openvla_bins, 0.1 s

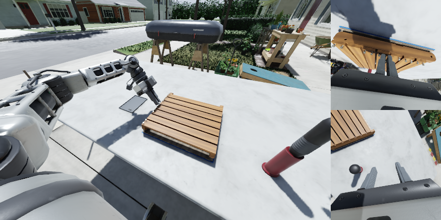R 428 -48 217, 3 20 98, 66 -74 13, 52. L -40 -41 560, 55 78 30, 44 -58 69, 6. Base. Head 28 40. Camera 404, 0 -76 -64

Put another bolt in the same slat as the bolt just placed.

128 128 128 128 128 128 121 128 129 129 128 128 128 0 128 128 128 128 128
